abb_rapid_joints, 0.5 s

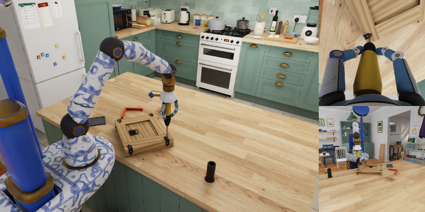R joints 20 29 3 96 0 55 -20, 520 -143 206, 2 2 -100, 100 4 2, 29, tips 0 -30 146, 16 9 146, -16 10 146. Torso joints 533. Base. Camera -384 -743 868, 71 51 -49, 59 -81 0
MoveAbsJ [20.1,28.6,2.6,96.0,0.5,55.0,-20.4], vmax, fine, tool0;
g_MoveTo 28.5;
Set_thumb [0.0,-29.9,145.6];
Set_index [15.7,8.5,146.0];
Set_middle [-16.4,9.6,146.0];
Set_torso [532.8];
Set_base [0.0,0.0,0.0];

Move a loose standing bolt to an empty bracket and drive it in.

MoveAbsJ [20.1,29.2,2.6,95.6,0.5,55.0,-20.4], vmax, fine, tool0;
g_MoveTo 13.9;
Set_thumb [0.0,3.6,127.4];
Set_index [-13.4,-15.5,121.1];
Set_middle [14.5,-15.4,119.0];
Set_base [0.0,-0.2,0.0];
